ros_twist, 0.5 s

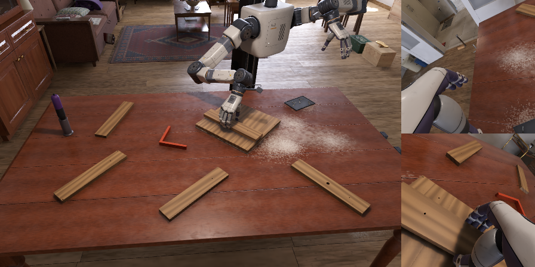R 431 -553 52, 6 2 -100, 28 -96 0, 56, tips 15 12 125, 21 82 125, 4 83 126, -12 83 122, -28 76 109. L 515 -7 315, 0 0 -100, -100 0 0, 96, tips 15 12 123, 21 -106 124, 4 -106 125, -13 -107 122, -28 -104 102. Base. Camera 1258 -1294 856, -65 44 -62, 56 83 0

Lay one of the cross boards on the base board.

right_twist: {linear: {x: 0.001, y: 0.000, z: -0.019}, angular: {x: 0.00, y: 0.00, z: 0.00}}
right_gripper: {position: 0.041}
right_thumb: {thumb_x: 0.000, thumb_y: 0.000, thumb_z: 0.000}
right_index: {index_x: 0.000, index_y: 0.000, index_z: 0.000}
right_middle: {middle_x: 0.000, middle_y: 0.000, middle_z: 0.000}
right_ring: {ring_x: 0.000, ring_y: 0.000, ring_z: 0.000}
right_little: {little_x: 0.000, little_y: 0.000, little_z: 0.000}
left_twist: {linear: {x: 0.000, y: 0.000, z: 0.000}, angular: {x: 0.00, y: 0.00, z: 0.00}}
left_gripper: {position: 0.096}
left_thumb: {thumb_x: 0.000, thumb_y: 0.000, thumb_z: 0.000}
left_index: {index_x: 0.000, index_y: 0.000, index_z: 0.000}
left_middle: {middle_x: 0.000, middle_y: 0.000, middle_z: 0.000}
left_ring: {ring_x: 0.000, ring_y: 0.000, ring_z: 0.000}
left_little: {little_x: 0.000, little_y: 0.000, little_z: 0.000}
cmd_vel: {linear: {x: 0.000, y: 0.000}, angular: {z: 0.000}}
